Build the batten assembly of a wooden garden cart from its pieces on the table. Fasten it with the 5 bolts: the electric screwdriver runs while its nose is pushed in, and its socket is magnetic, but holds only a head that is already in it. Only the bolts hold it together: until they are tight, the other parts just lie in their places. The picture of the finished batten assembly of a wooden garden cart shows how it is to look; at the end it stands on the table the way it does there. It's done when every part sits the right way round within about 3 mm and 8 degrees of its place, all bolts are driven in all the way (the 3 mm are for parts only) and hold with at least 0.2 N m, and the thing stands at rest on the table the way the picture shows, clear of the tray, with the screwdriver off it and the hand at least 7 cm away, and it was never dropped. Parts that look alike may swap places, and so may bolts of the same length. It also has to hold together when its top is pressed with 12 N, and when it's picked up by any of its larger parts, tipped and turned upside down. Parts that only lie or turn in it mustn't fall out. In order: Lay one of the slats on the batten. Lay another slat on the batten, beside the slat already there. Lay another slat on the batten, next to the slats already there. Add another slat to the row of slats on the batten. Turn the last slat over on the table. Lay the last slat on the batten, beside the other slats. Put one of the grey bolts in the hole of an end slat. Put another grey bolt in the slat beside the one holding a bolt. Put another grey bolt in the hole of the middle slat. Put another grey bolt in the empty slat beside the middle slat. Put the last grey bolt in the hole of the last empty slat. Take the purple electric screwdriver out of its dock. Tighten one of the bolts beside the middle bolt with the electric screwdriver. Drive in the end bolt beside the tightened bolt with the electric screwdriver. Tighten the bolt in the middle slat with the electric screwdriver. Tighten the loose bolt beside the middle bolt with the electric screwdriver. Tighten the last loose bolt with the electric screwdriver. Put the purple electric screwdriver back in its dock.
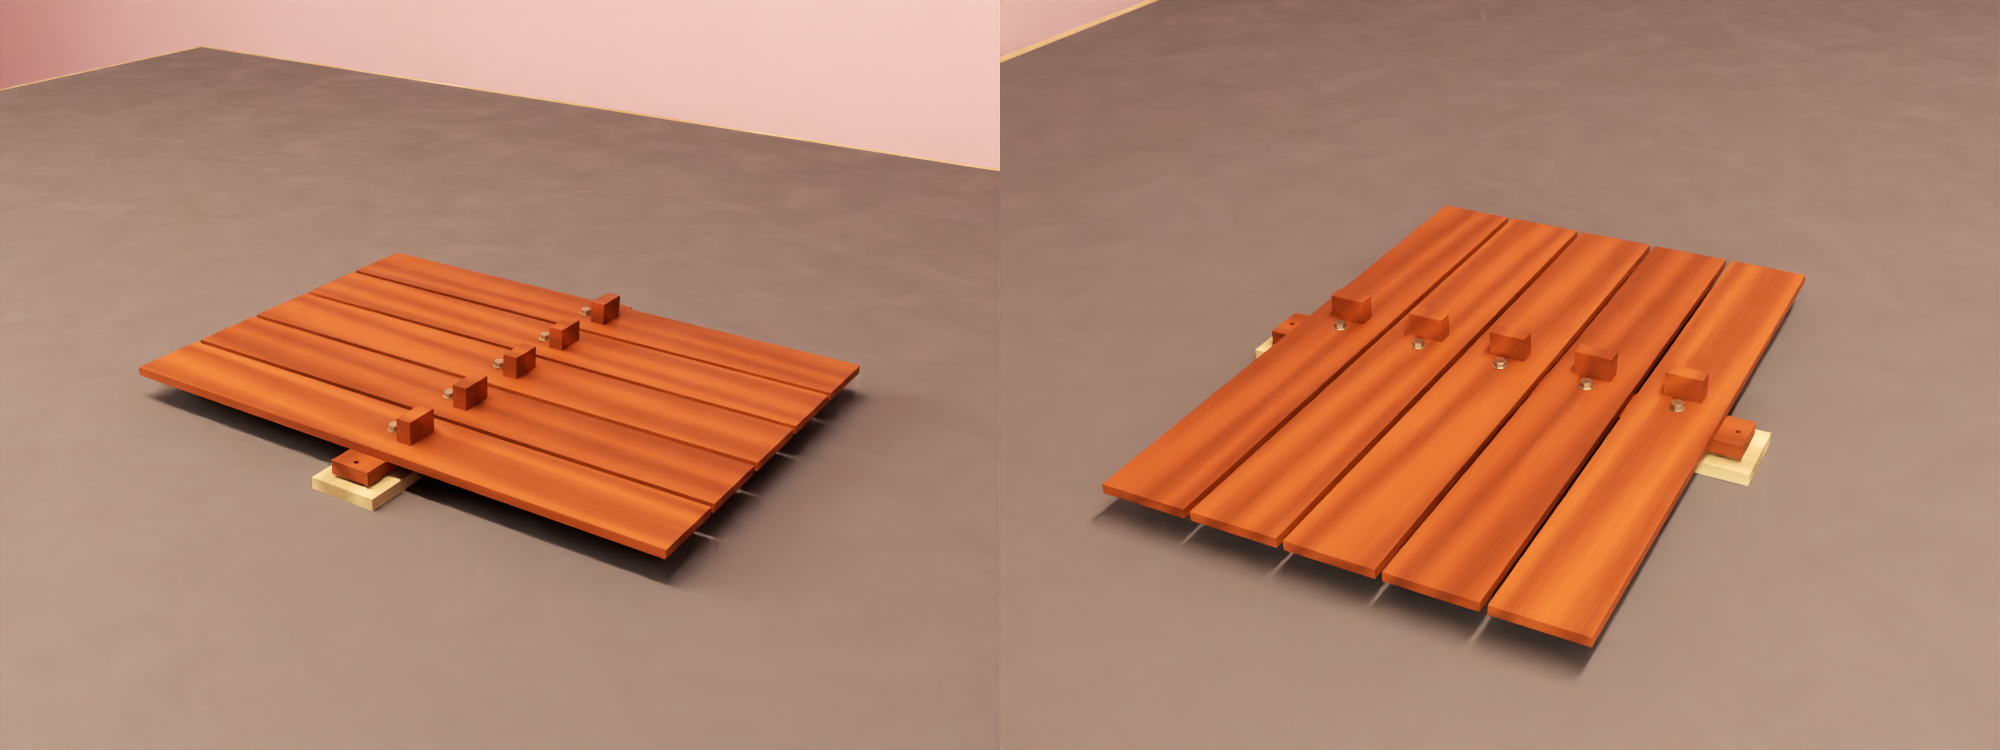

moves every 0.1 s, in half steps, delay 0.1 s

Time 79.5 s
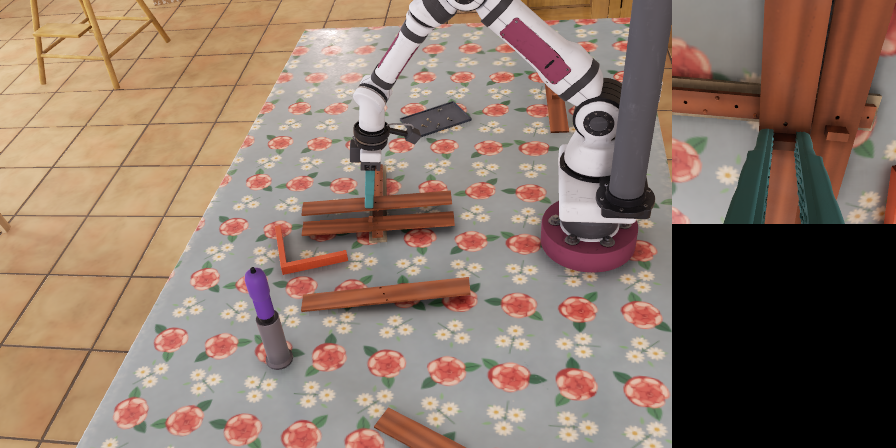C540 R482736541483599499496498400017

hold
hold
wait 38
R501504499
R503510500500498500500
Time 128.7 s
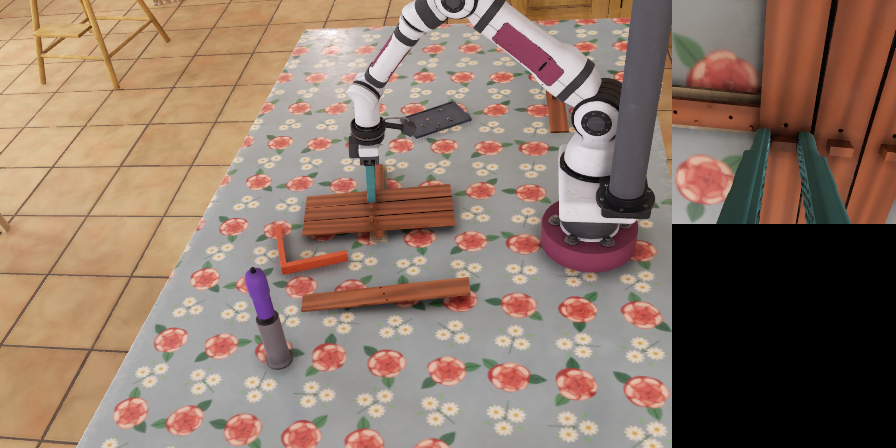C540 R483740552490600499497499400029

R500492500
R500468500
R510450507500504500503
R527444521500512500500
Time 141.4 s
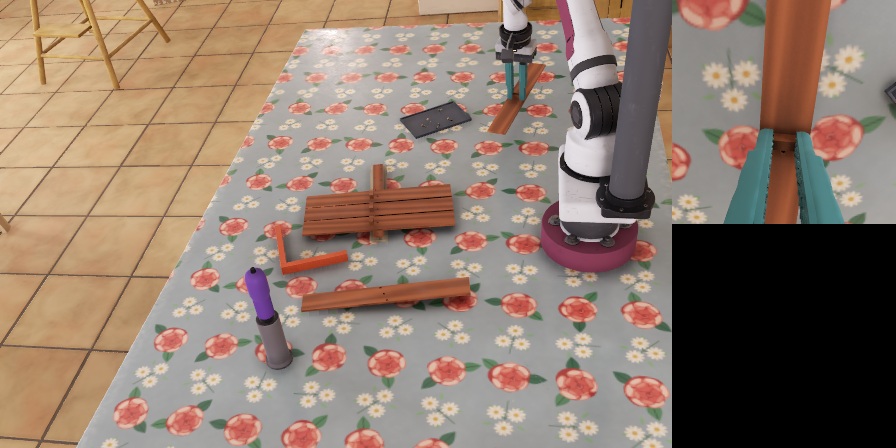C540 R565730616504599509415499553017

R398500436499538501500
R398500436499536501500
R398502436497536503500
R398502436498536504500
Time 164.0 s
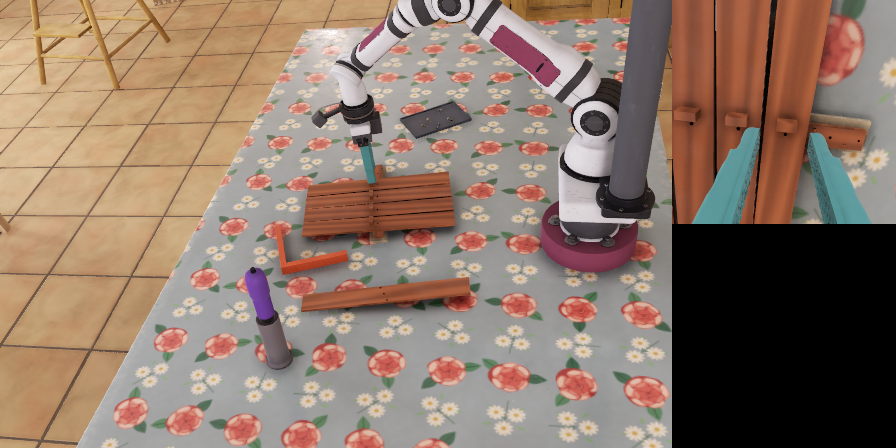C540 R485730562508600502492499600053

R539482421499416501500
R545492410497404503500
R546496406497402503500
R546496406496402501500
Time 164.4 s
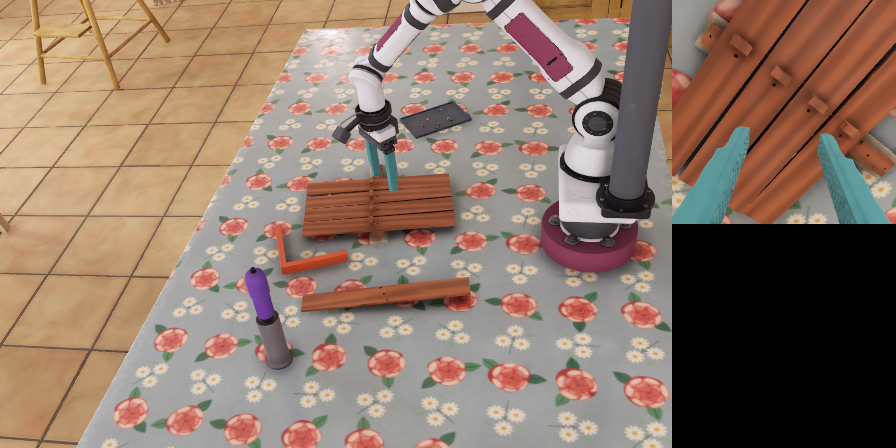C540 R493728545503600506435498576055

R545496407494402500500
R544494406494402500500
R544494406494402500500
R544496406493402498500
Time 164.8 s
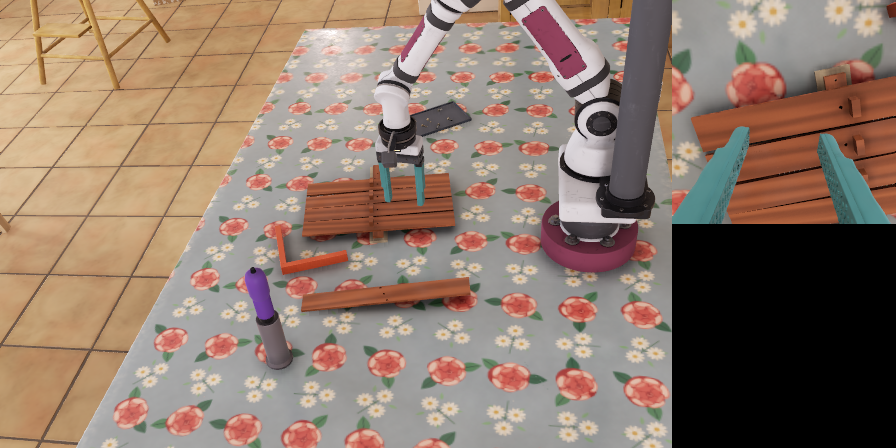C540 R501726525498600504402498517055

R544496406493402495500
R546496406493402495500
R546494406494402497500
R546494406493402495500
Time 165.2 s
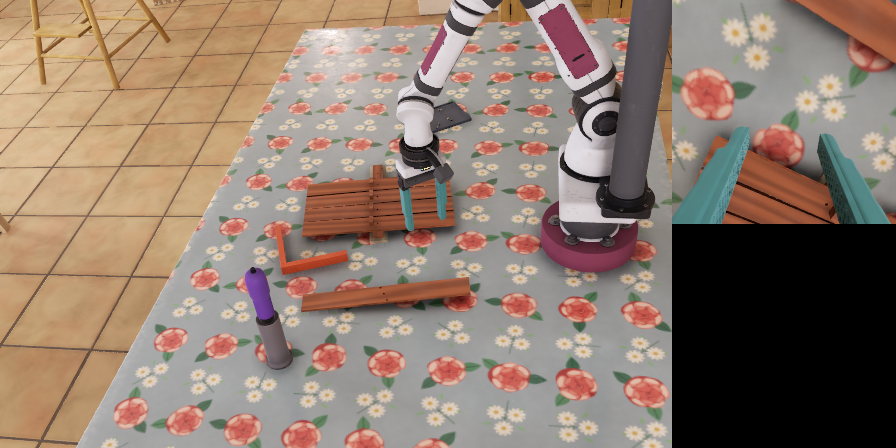C540 R511725505498600501413499451055

R546494406495402494500
R545496407495402494500
R545500410495404494500
R537516422495418494500
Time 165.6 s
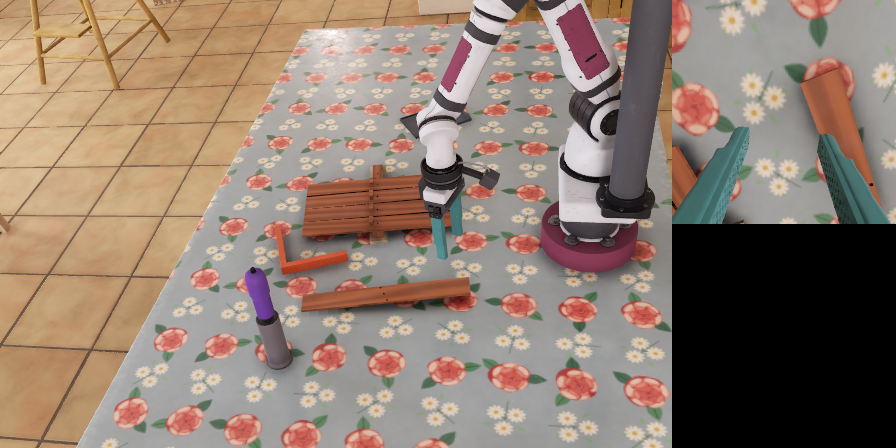C540 R520725486502600499464500407055

R529534440496438496500
R517540465496464496500
R508536485497484497500
R502524496
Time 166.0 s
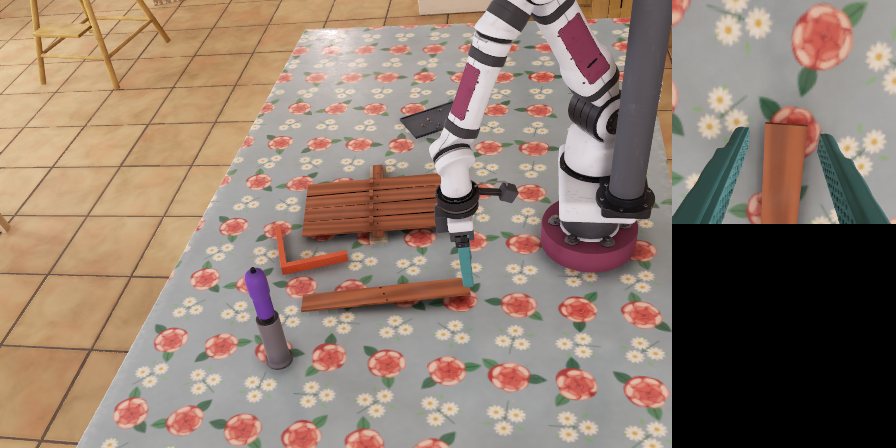C540 R524732478505600499493499400055

hold
hold
hold
hold
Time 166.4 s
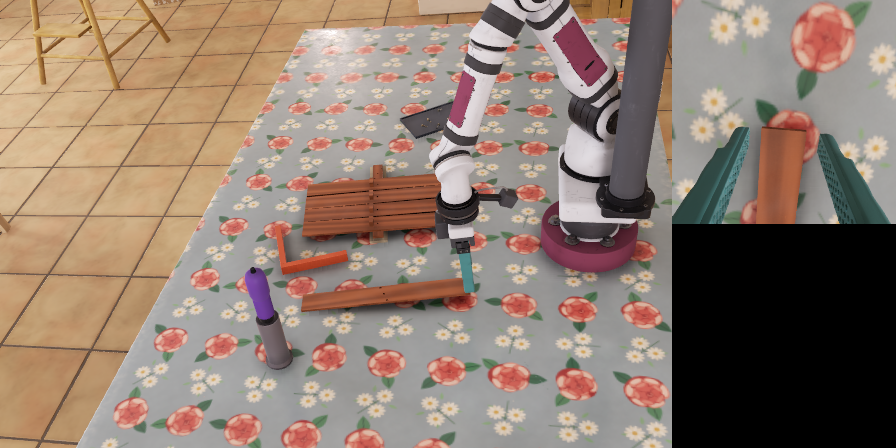C540 R525733478505600498493499400055

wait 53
R500504500
R500518500
R500532500500498500500
R500530500
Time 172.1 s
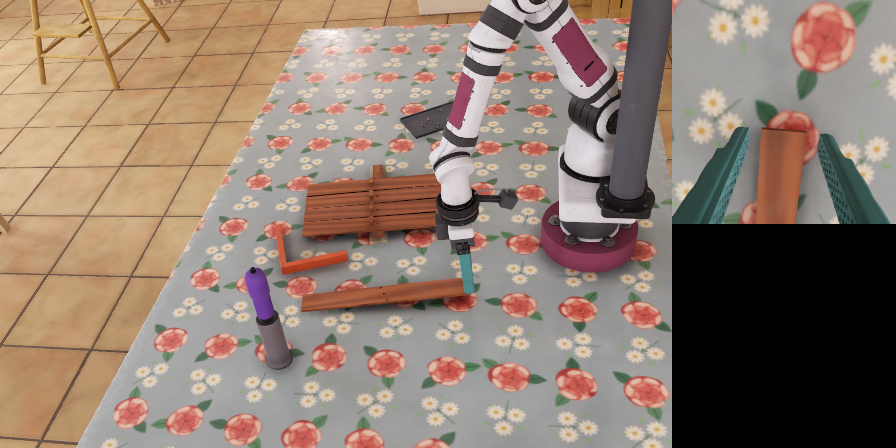C540 R525735478505600499493499400055

R500522500
hold
hold
R500500500500500500460
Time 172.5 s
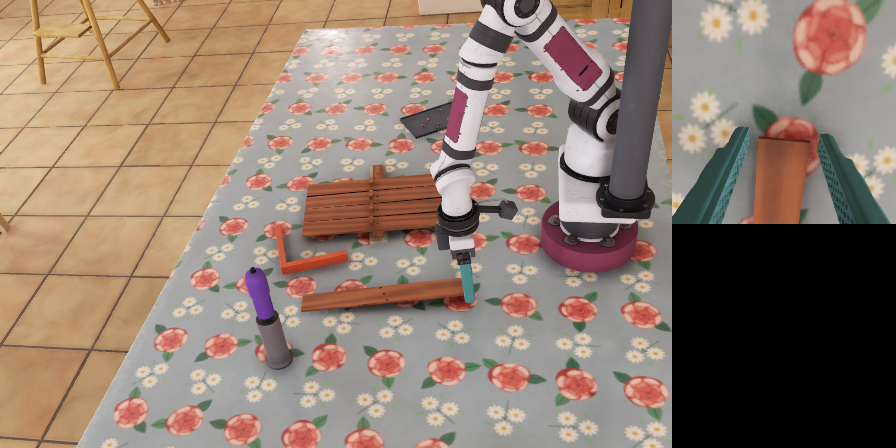C540 R525739478505600499494499400055

R500500500500500500460
R500500500500500500460
R500500500500500500460
R500500500500500500490
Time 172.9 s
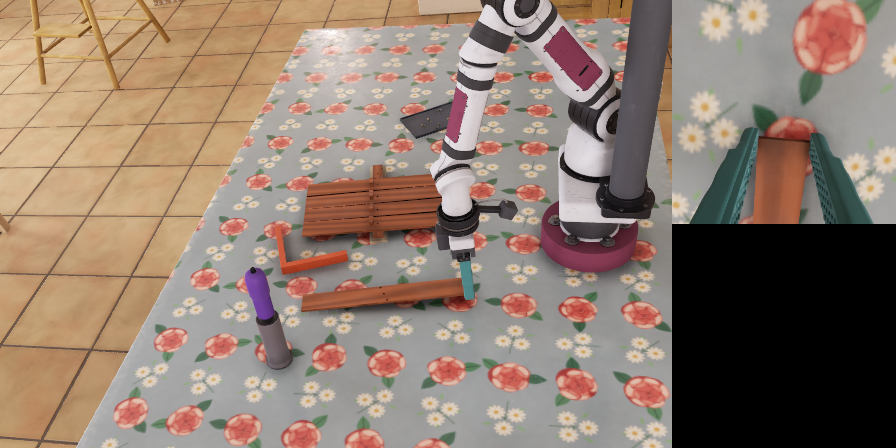C540 R525739478505600499494499400039

R500500500500500500490
R500500500500500500490
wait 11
R500498500
R499478499
R497452497500502500500
R495424491500508494500
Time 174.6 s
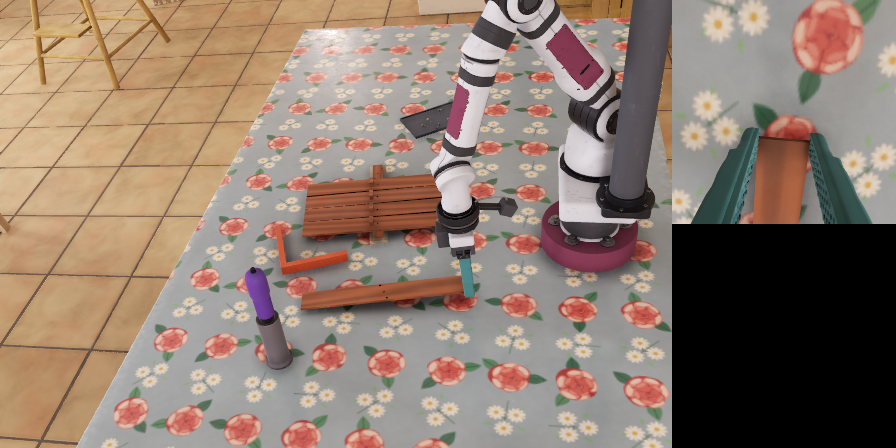C540 R524735478505600498494499400039

R493406487498514486500
R488400481497522479500
R484402477495528474500
R480404472494534470500
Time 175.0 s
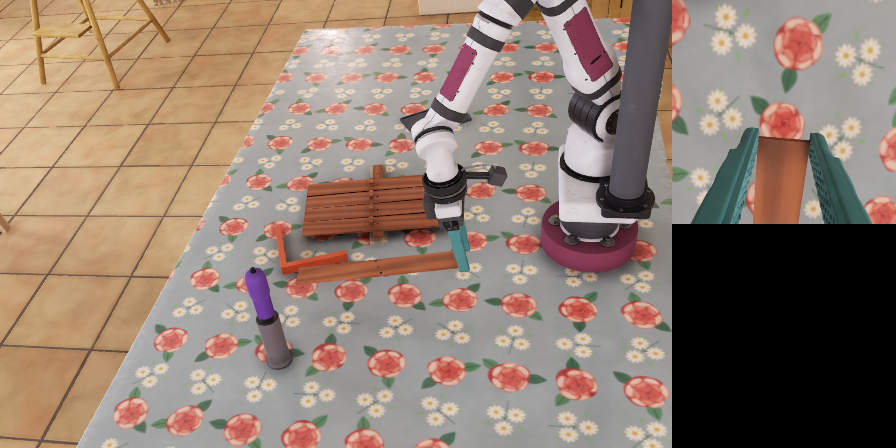C540 R522715474517598495479499402039

R479404468490536468500
R477402464486540464500
R475402461480544461500
R471404456476548459500
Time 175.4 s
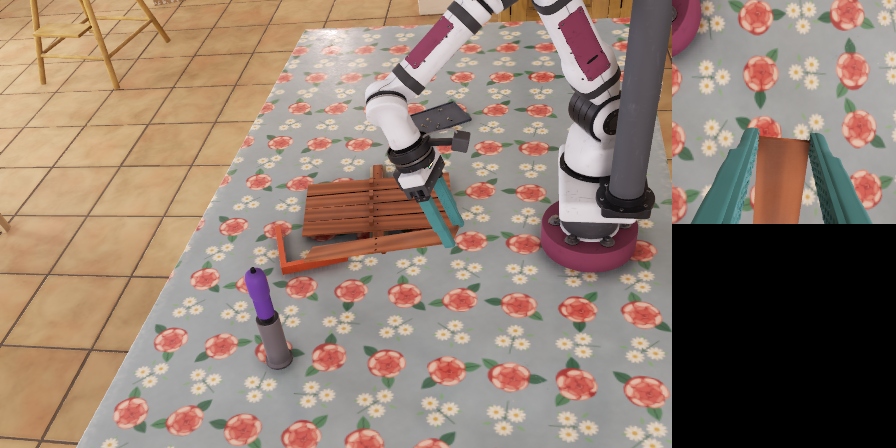C540 R517695467536591479453499412039

R469408455472548458500
R469414455468548459500
R468422453462548462500
R469430452459548464500
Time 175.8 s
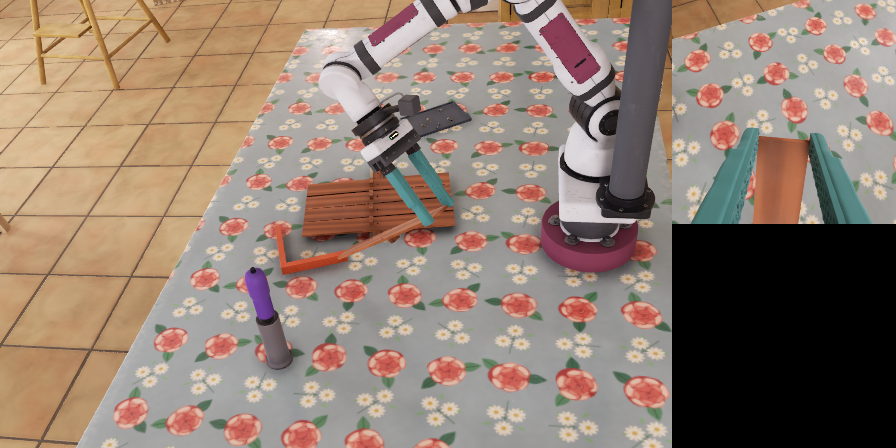C540 R510677459547571448426499433039

R469438452456546467500
R467446452452546471500
R464452452449546474500
R461460449447544478500
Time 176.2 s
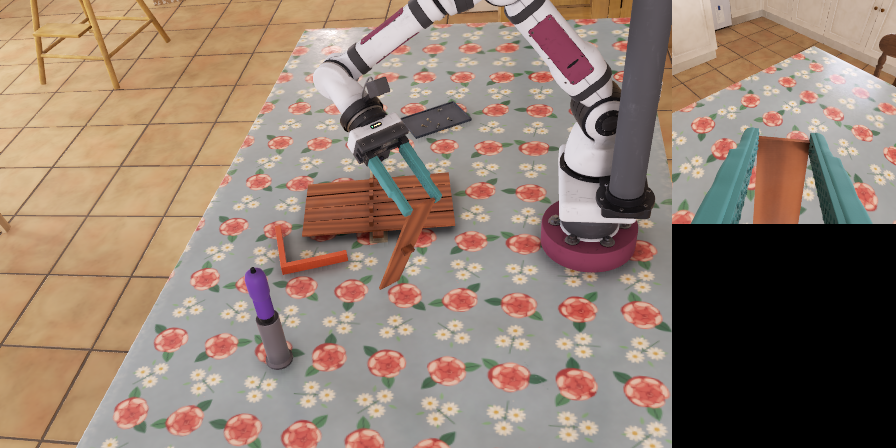C540 R504666449537539416409499459039

R461472446446542479500
R457490442443540482500
R452510441441538486500
R455528471448532491500
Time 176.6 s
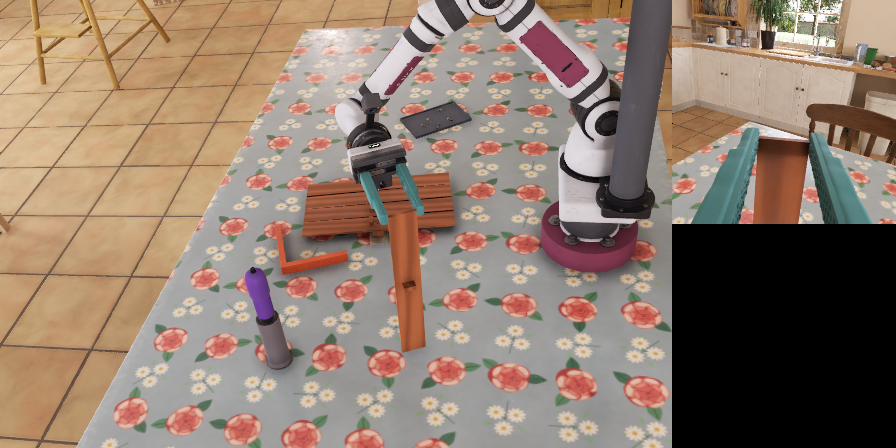C540 R495663438515498401401500485039

R463540513459526494500
R475540558478516496500
R486534589496506498500
R493534604511500500500
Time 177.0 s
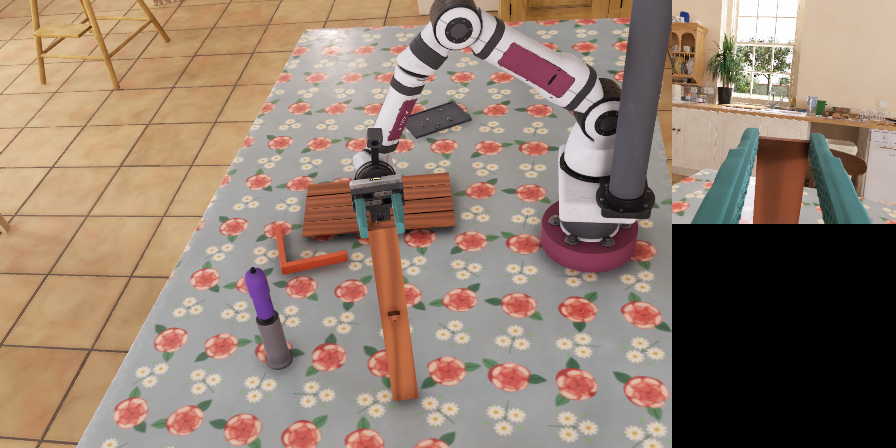C540 R490671447502479402400501498039

R494538609524498502500
R495544607541498503500
R496550605558500504500
R496558602566500504500
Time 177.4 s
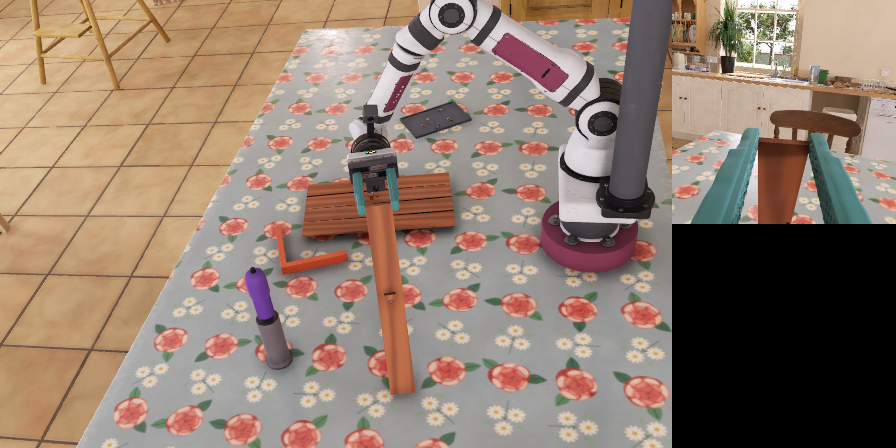C540 R489679469503504400400500497040

R494564597572500504500
R495572592573500503500
R495578589575500505500
R495584583576500503500
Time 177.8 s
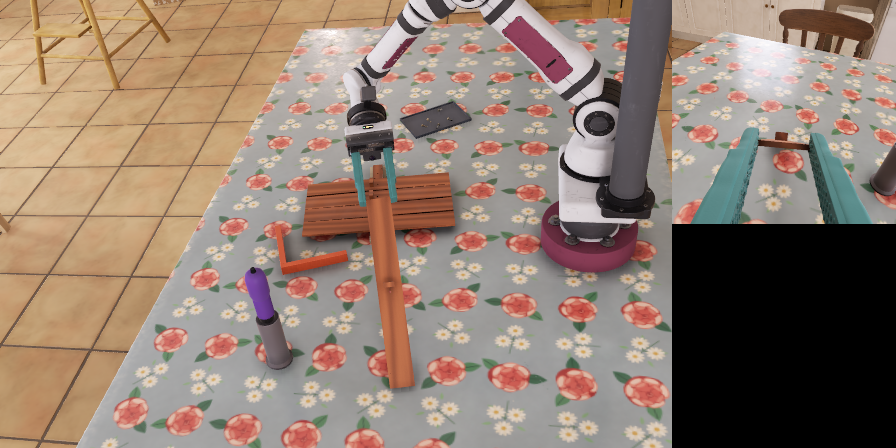C540 R488693488503550413400500496040

R494588576576500503500
R493594569575500505500
R495600562575500505500
R495604554572500504500
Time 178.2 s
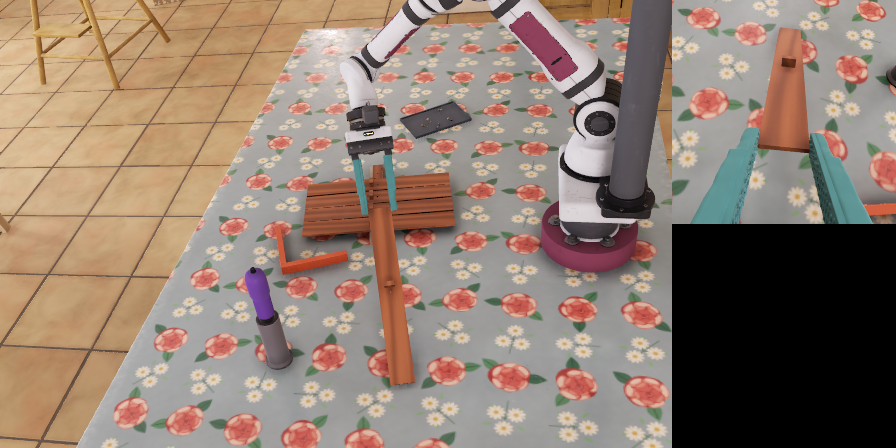C540 R488712502502585447400500496040

R495606548566500504500
R496600537556500505500
R496588525545500505500
R496572517532500503500
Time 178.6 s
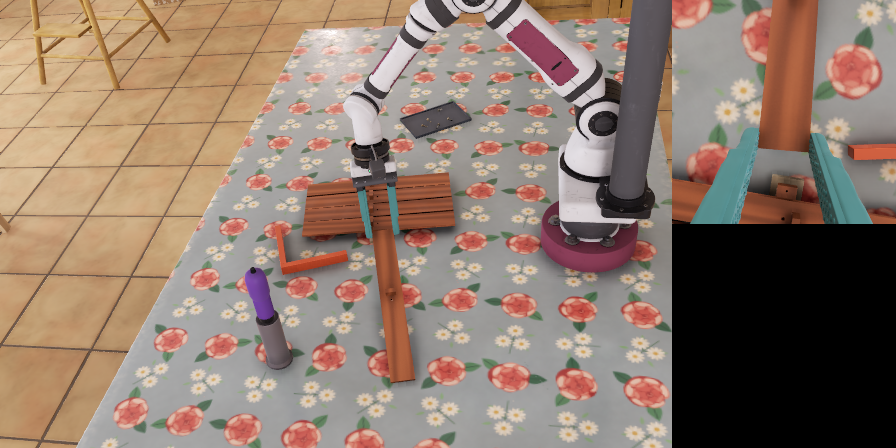C540 R487732509500599483400500496039

R497560511522500504500
R497548506514500503500
R498538504510500502500
R497522503
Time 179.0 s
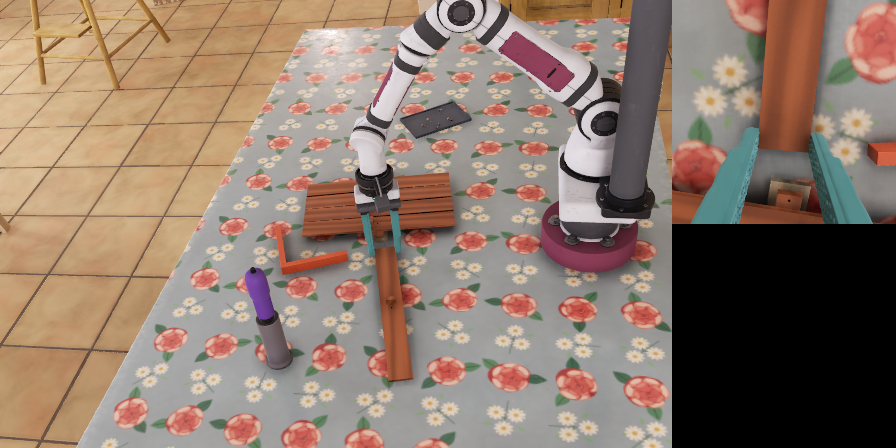C540 R487743511499600494400499496039

hold
R500500500
hold
hold
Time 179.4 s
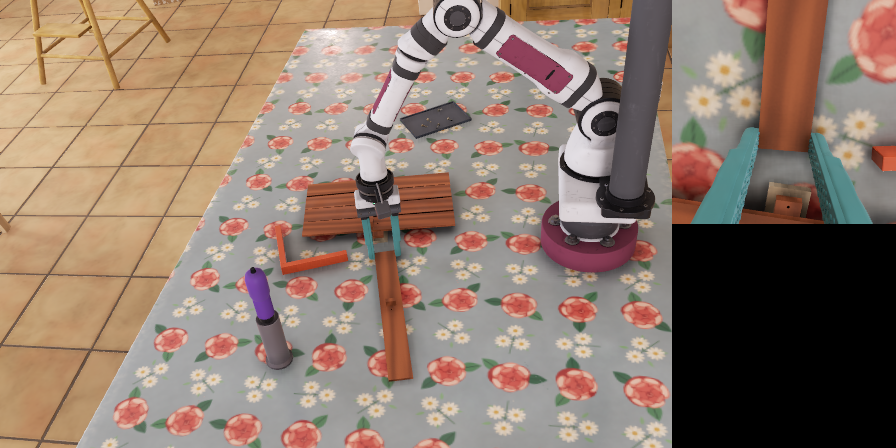C540 R487744511499600495400499496039

hold
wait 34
R500500500500500500514
R500500500500500500509
hold
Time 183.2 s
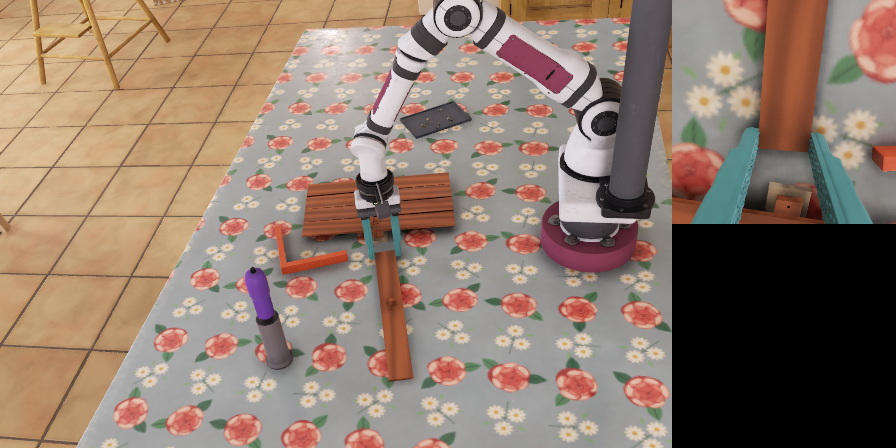C540 R487744511499600495400499496042

hold
R500494500
R500474497
R501458486
